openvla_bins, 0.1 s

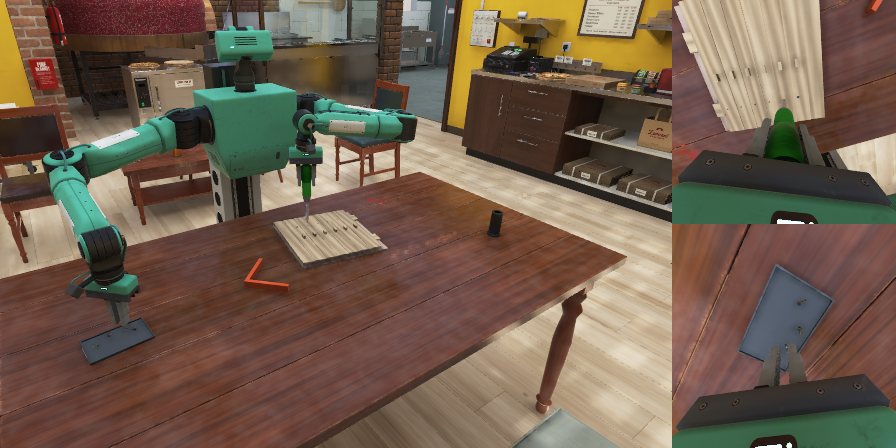R -526 232 1088, -1 89 45, -98 -9 17, 12. L -102 -144 1533, -1 90 45, -100 2 -7, 37. Base. Camera 747, 1 -89 -45

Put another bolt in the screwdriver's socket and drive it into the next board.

128 128 128 128 128 128 28 128 130 129 128 128 128 0 128 128 128
